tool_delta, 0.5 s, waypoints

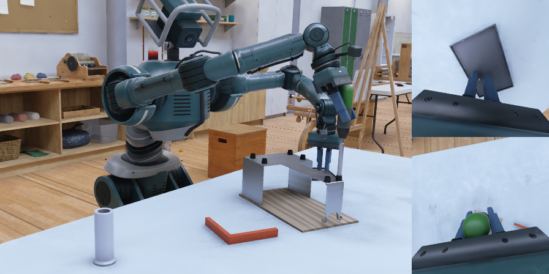R 347 182 1189, 38 88 -27, -57 -1 -82, 32. L 420 439 1681, 0 100 0, -85 0 53, 15. Base. Camera 465, 0 20 98, 100 -2 0

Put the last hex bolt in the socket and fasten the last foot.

R499499499500500500468 L500500510500500500500 B500500500
